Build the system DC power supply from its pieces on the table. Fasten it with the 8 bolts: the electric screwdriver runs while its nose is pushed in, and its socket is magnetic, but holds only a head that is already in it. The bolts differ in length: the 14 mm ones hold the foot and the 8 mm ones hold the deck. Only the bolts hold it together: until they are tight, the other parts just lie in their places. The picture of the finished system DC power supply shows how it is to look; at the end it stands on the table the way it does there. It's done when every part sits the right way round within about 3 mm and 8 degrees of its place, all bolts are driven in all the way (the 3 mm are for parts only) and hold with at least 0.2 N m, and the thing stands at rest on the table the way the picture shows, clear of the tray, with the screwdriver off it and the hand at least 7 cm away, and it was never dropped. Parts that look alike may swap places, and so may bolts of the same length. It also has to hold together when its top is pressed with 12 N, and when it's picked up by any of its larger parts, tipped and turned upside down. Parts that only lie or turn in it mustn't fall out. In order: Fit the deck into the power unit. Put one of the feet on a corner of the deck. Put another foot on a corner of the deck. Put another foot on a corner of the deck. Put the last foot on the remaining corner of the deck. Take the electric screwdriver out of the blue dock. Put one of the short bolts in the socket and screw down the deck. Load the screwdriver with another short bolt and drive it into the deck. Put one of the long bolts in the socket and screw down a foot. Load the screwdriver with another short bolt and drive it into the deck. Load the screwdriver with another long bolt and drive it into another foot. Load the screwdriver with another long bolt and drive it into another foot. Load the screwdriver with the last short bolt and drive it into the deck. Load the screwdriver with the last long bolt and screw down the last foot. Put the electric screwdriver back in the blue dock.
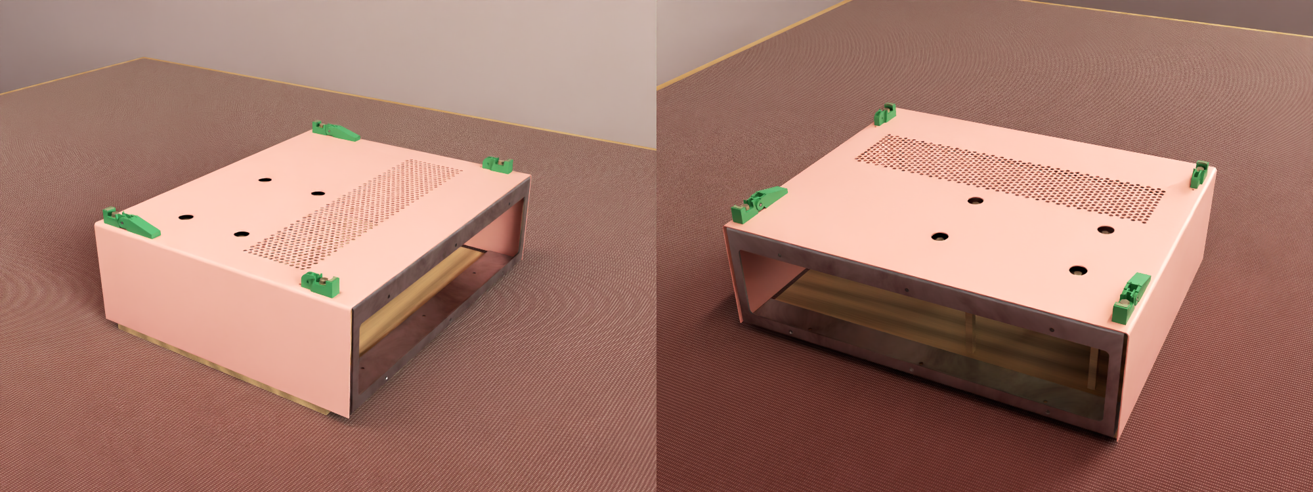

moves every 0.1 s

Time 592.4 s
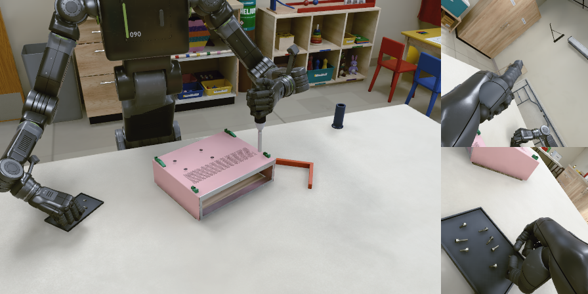C531 R389698466513599507599487492002t518535607i518559608m506544575r490540566l479539559e356639536 L512610496401501485485499599000t566405579i522452581m505457578r489459577l470446580e539634600

R500505500
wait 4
Rt499500501
hold
Rt499501501i500498500
R499500501t500504500i501495500
hold
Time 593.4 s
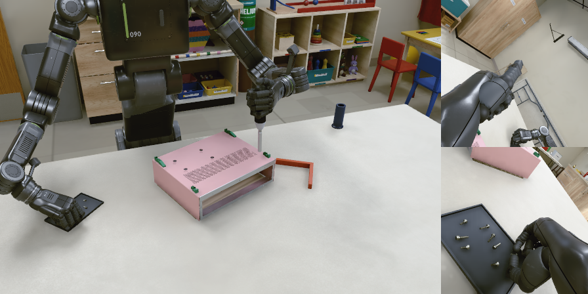C531 R389699466513599506599487492000t517538606i519556608m506544575r490540566l479539559e356639535 L512610496401501485485499599000t566405579i522452581m505457578r489459577l470446580e539634600

Ri500495499
Ri500495499
Rt500502501
Rt500503501
R500500501t500499500i500499499
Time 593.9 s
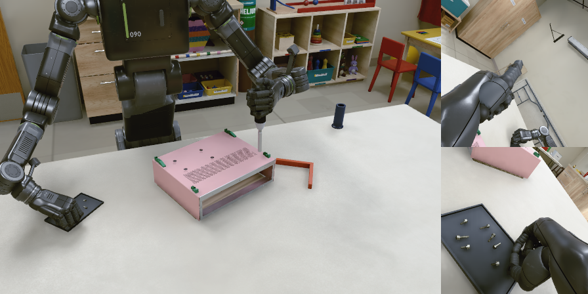C531 R389699466513599506599487492000t517540607i519553609m506543574r490540566l479539559e356639535 L512610496401501485485499599000t566405579i522452581m505457578r489459577l470446580e539634600

Rt501501498i501497498m500500497r500500498l500500498
Rr500500497
Rt501502499i501496498m500500497l501500497
Rm500500497r500500497
Rt500503499m500500497r500500497l501500498
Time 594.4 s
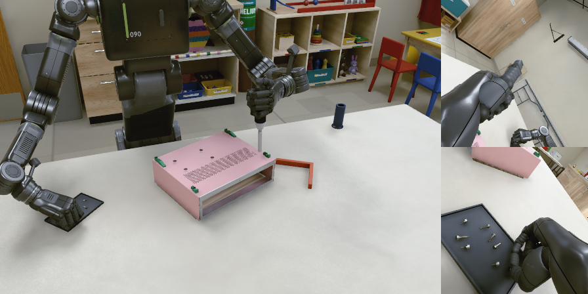C531 R389699466513599506599487492000t518539606i520552608m506544570r490540562l479539556e356639535 L513610496401501485485499599000t566405579i522452581m505457578r489459577l470446580e540634600

Rm500500497l500500498
Rm500500497r500501498
R498499501500500502500t500502499i500497499l500501499
R495498501501500506500i500498499
R493499501501500508500t500502500m500500501
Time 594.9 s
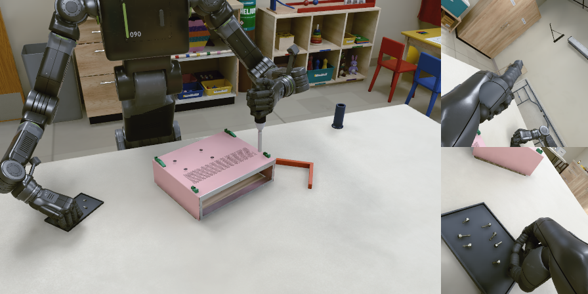C531 R388699466508599507599493492000t517539606i519552608m506544567r490541560l479540554e356639536 L513610496401501485485499599000t566405579i522452581m505457578r489459577l470446580e539634600

R493501500500500508500t500501500i500499499r499500501l500500501
R495502501500499505500m500500502
Rm500500502r500500502
Rm500500502l500500501
hold
